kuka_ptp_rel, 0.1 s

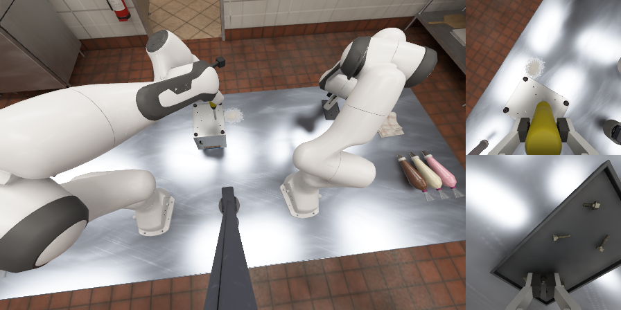R joints -26 38 -8 117 11 26 -80, 542 -692 17, 0 0 -100, -62 78 0, 6. L joints 2 -28 40 145 45 38 -49, 412 23 353, 23 -40 -89, -87 -50 0, 32. Camera -102 -6 889, 39 -4 -92, -11 -99 0

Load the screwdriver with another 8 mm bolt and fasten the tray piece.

R: GRIP(21.0)
L: GRIP(0.0)
